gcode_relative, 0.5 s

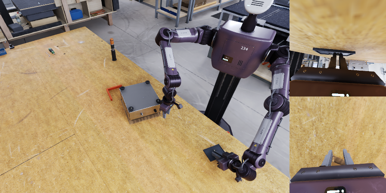R 515 -218 839, -1 0 -100, 100 -4 -1, 34. L 557 146 778, -41 -72 -57, 87 -49 0, 9. Base. Camera 1214 110 1748, -58 -42 -70, -59 81 0

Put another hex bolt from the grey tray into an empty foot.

T1 G91 G1 X-4.0 Y-0.1 Z5.7
T2 G91 G1 X0.0 Y-2.7 Z9.7 A0.6 B0.3 C0.6 S6.3
